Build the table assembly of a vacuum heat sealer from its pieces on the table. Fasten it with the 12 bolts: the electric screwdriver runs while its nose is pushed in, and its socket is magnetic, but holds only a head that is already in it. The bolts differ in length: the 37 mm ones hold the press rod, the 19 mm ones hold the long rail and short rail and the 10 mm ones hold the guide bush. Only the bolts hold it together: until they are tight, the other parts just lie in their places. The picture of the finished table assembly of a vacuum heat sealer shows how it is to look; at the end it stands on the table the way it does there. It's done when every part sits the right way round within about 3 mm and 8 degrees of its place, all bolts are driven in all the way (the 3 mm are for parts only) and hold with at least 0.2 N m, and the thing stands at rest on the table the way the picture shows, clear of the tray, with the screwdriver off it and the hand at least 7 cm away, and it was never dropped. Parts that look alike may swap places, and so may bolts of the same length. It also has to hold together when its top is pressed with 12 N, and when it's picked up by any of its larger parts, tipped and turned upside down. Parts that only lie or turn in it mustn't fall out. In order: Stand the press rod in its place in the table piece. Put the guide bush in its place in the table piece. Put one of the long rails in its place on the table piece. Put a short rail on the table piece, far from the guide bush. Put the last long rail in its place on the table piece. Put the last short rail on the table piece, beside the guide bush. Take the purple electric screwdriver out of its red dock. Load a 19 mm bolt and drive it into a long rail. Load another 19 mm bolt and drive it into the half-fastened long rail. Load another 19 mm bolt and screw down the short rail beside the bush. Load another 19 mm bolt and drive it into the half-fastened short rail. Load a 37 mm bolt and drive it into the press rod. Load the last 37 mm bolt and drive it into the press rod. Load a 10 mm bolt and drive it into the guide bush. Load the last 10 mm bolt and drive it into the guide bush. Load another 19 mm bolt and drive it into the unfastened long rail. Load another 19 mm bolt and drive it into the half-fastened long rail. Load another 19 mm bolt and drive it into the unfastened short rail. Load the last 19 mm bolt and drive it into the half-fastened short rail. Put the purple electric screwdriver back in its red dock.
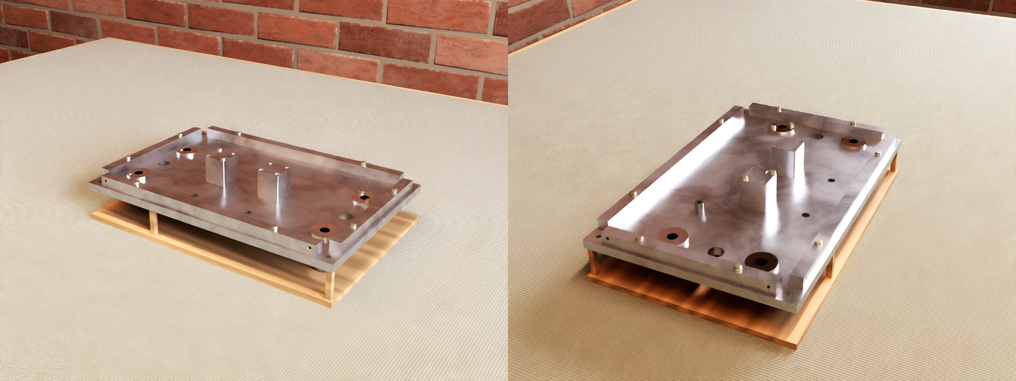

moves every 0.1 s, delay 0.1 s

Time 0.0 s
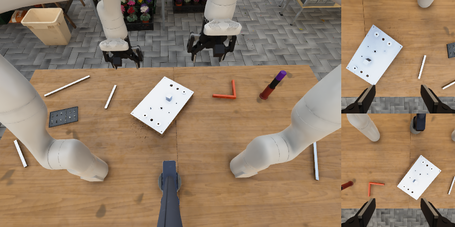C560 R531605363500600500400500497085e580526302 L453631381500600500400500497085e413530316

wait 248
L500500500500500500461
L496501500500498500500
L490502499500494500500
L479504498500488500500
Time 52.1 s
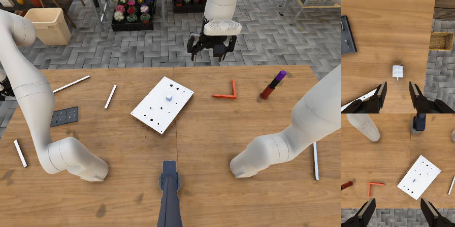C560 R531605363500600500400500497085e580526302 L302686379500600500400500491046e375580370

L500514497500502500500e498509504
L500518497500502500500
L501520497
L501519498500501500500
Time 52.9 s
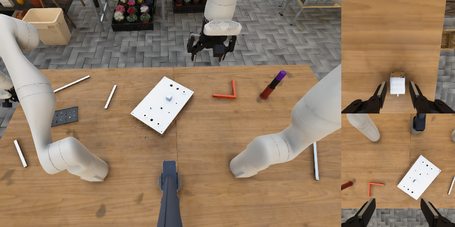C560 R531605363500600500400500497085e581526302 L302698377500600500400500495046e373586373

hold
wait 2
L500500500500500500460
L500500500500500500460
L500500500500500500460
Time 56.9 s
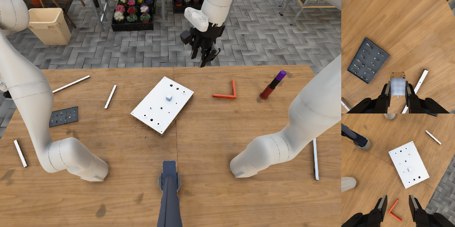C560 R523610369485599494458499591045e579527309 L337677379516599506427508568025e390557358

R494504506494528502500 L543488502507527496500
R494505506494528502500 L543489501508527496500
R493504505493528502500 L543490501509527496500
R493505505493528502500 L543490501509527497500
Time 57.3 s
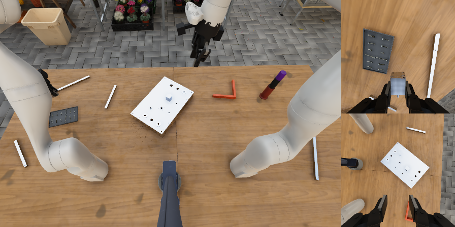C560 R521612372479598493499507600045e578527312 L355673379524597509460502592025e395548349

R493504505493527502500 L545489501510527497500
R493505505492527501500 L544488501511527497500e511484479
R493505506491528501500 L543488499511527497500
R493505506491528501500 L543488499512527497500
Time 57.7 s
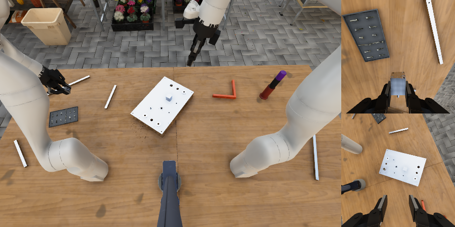C560 R517614374474596491538519590045e577528314 L373668380532594512499488599025e400541340

R494504505491528501500 L543489500513527497500
R493504505490528501500 L544489501513526498500
R493504506490528501500 L544488502513526498500
R493505506489528501500 L544488502514526498500
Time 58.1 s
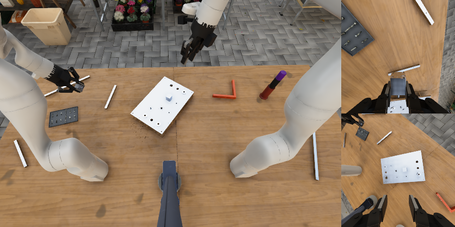C560 R515616376469594489571531564045e576529317 L392663380540590514537470588025e403536331

R493505506489527501500 L543489502515526498500
R494505506488527500500 L543489501516525498500
R493505505488527500500 L544488500516525498500
R493505505488527500500 L544488500517524499500
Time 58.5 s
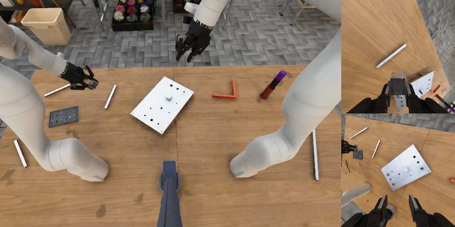C560 R512618379464592486589539524045e574530320 L410659380548586517565452559025e405533324

R493504505487527500500 L543488502518524499500
R494504506487527500500 L543488502518524499500
R494505505487527500500 L543488502518523500500
R494505504486526500500 L544488500519523500500
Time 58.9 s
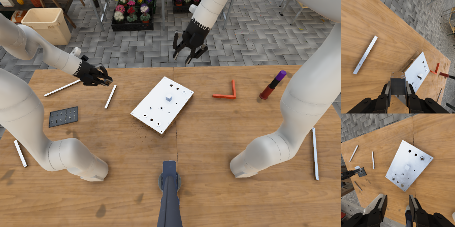C560 R509620381458590485590539481045e573530323 L429654381555581519579441519025e407531318

R494505505486525499500 L543488500519522500500
R494504506486524499500 L541489500519521499500
R493503506486523499500 L539489500519520499500
R494504506486523499500 L538489500519519500500
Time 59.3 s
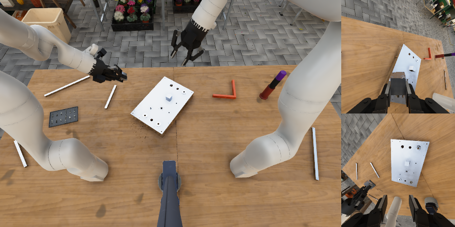C560 R506622383454587483576529442045e571532327 L447650381562575522578442477025e409529314

R493504505486522499500 L539488501519519500500
R495504505487521499500 L540489501519518500500
R495504504488519499500 L539489502519517501500
R495503503489517499500 L537490501519516501500
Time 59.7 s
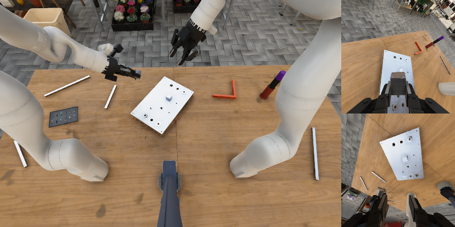C560 R504623385449584481553514417045e569533329 L463645382568569524567454442025e411529313

R496503503491513499500 L535490500519515500500
R497502502493510500500 L535491500519515500500
R498501502495508500500 L535491500518514501500
R499501501496505500500 L534491500518514501500
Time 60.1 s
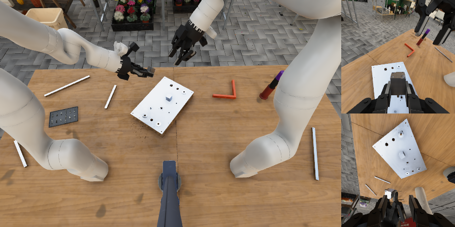C560 R502624386447582480537502407045e568534331 L478641382573564526552475418025e412529313

L532491501518513501500e508501503
R500500500500501500500 L527492502515511501500
L519495502511507500500
L511497501507504500500
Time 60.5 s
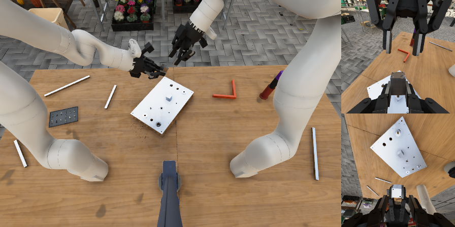C560 R502625387446582480534500406045e568534331 L491638383576559527536496407025e415529315

hold
hold
hold
hold
hold
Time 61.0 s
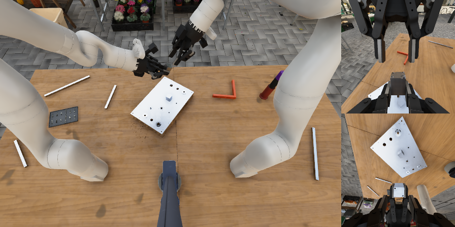C560 R502625387446582481534500406045e568534331 L493638383577558528534500406025e415529315

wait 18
R499502500
R498505499
R496509497
R494510496
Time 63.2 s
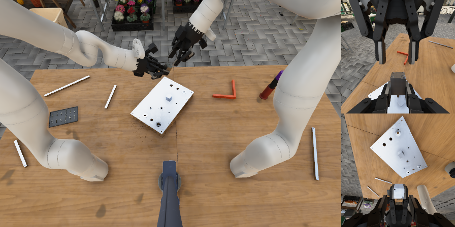C560 R501626386446582481534500406045e568534331 L493638383577558528534500406025e415529315

R493511496
R494511497
R495509497
R495505499
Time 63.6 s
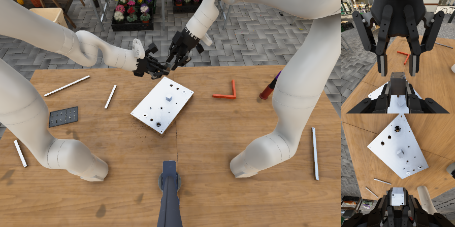C560 R499631385446582481534500406045e567534332 L493638383577558528534500406025e415529315

R497502499
hold
hold
R500499501500500501460
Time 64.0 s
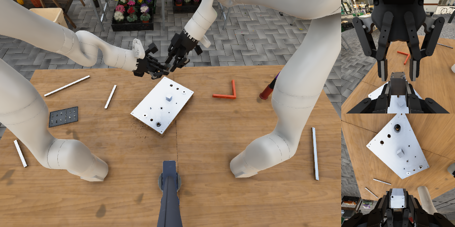C560 R498632384446582481534500406045e566535332 L493638383577558528534500406025e415529315

R500500501500500501460
R500501500500500500460
hold
R500500500500500500474
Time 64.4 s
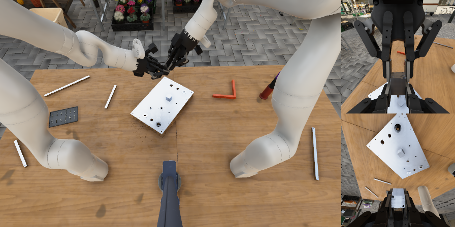C560 R498632385446582481534500406026e566535332 L493638383577558528534500406025e415529315

R500500500
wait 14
L500500500500500500517
hold
hold
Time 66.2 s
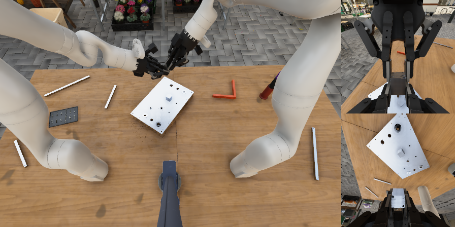C560 R498632385445582481534500406026e566535332 L493638383577558528534500406029e415529315

hold
hold
L499499500
L496497499
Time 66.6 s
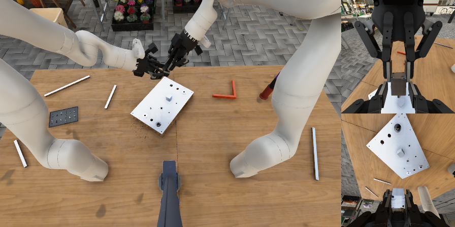C560 R498632384446582481534500406026e566535332 L493637383577558528534500406043e415529315

L490493498
L483490496
R500499500 L475488494499500503500
R501499499501499500500 L469490493498500506500
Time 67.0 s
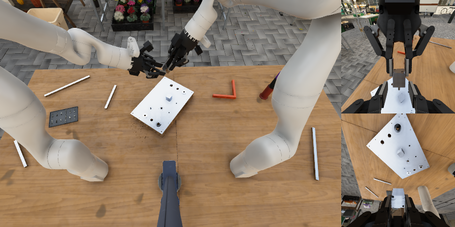C560 R498632385445582481534500406026e566535333 L486634381576559528534500406043e414528308

R500499499503497499500 L466493494497500508500
R500501499504494499500 L466498495496500510500
R499502498506492499500 L466501496495501512500
R500505497507490499500 L466503497495501513500
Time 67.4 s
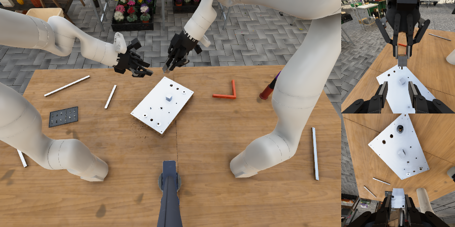C560 R498632384448583481541505409026e566534332 L472632379567570525534500406043e414526298

R499506495509487499500 L464504498495500514500
R499509494511484498500 L464505498494500516500
R497511494513482498500 L461506497494500517500
R496513492513480497500 L459507497493501517500
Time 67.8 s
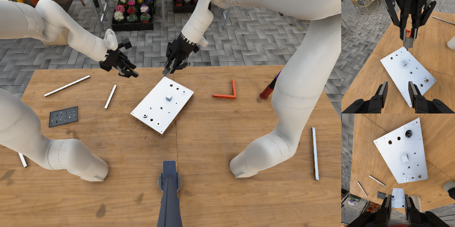C560 R497636382454587483560517422026e565534331 L456634377551584519534500406043e414526295

R495515492514477497500 L456507498493500518500
R495516492514475497500 L454508498493500520500
R494518491514474496500 L453507497493500520500
R494518492514473496500 L452507496493500520500
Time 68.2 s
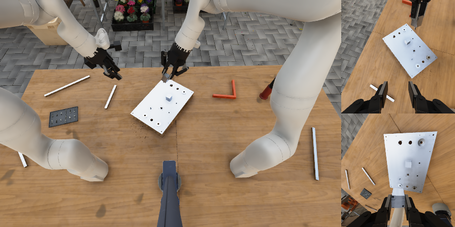C560 R495643378463592486584527453026e563534330 L437636376527596510534500406043e414526297

R493519491514470495500 L454506497493500520500
R494519491514469495500 L459505498494501518500
R494520489513468494500 L469504499495500514500
R495519489512468494500 L480503499496500509500
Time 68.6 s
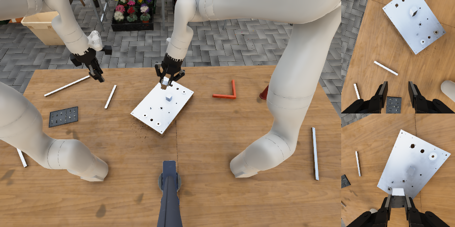C560 R492651374475596491597525500026e559535331 L420638375504600502534501406043e414527301

R494519489510468494500 L491501500498500505500
R493519490509468493500
R493519490508467493500
R493519490507467493500
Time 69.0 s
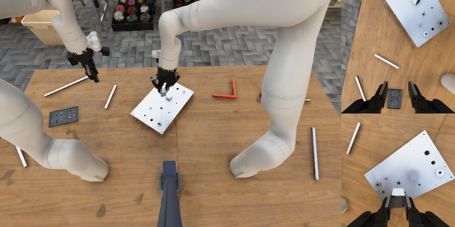C560 R490659370488599495586513549026e552538333 L418638375500600501534501406043e415527303

R494520491506470493500
R495522492505473493500
R496522494503479495500
R498524495502486496500
